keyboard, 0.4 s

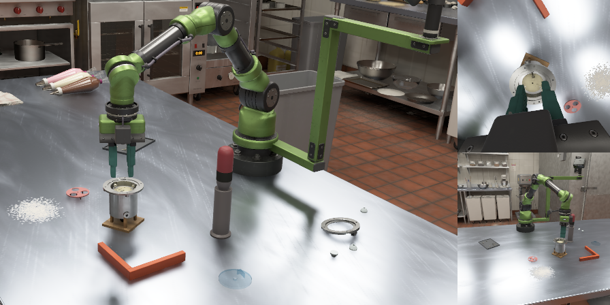R -203 520 1200, -1 100 0, -98 0 -21, 26. Camera 657, 2 36 93, 100 -6 0

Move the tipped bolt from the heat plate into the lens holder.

> f10 w2 x15
